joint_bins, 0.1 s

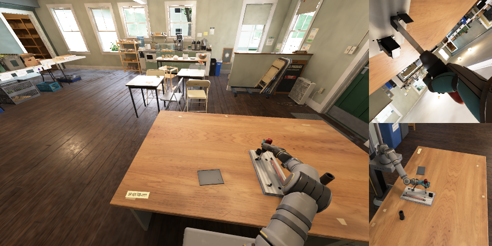R joints 42 64 6 62 102 57 139, 675 -290 160, 94 -34 -6, 33 94 -9, 0, tips 31 55 85, 17 30 60, 4 29 59. Torso joints 505. Base. Camera 27 169 732, 80 11 -59, 13 -99 0

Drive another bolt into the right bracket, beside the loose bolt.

128 128 128 128 128 128 128 0 127 129 128 128 128 128 128 128 128 128 128 128 128
